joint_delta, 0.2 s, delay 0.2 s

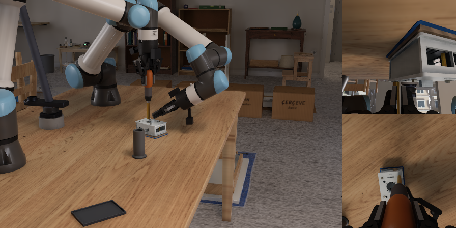R joints 40 13 96 109 90 -110, 403 46 210, -1 0 -100, 50 87 -1, 34. L joints 22 45 73 59 73 10, 446 40 76, -86 4 -51, -5 -100 0, 4. Camera 910 -1527 524, -25 93 -27, 97 26 0

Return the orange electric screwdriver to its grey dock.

R500501504505501501466 L500500500500500500503
